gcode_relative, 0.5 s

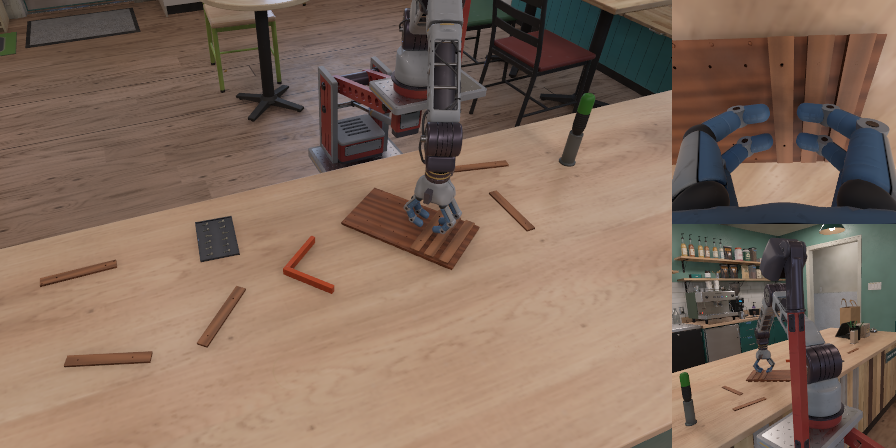R 898 -282 34, 1 0 -100, 82 58 0, 26, tips 18 -21 130, 18 21 130, -18 21 130, -18 -21 130. Base. Camera 1754 -883 928, -70 28 -66, 38 93 0

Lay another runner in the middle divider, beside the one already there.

G91 G1 X-0.3 Y7.9 Z13.4 A-0.1 B1.1 C1.5 S41.7
M100 (thumb) 0.0 -9.3 1.0
M100 (index) 0.0 9.3 0.0
M100 (middle) 0.0 8.6 -0.7
M100 (ring) 0.0 -9.3 0.1
